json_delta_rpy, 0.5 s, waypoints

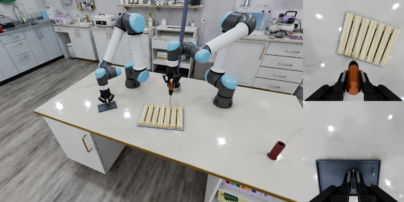R 432 -450 28, 0 0 -100, -70 72 0, 10. L 285 37 227, 1 0 -100, 50 -87 0, 29. Camera 1223 292 805, -73 -32 -60, -39 92 -3

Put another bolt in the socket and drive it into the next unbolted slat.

{"right": {"position": {"x": -1.3, "y": 0.0, "z": -2.0}, "rotation": {"roll": 0.0, "pitch": -0.1, "yaw": 0.0}}, "left": {"position": {"x": -0.1, "y": 0.2, "z": -4.2}, "grip": 0.12}}
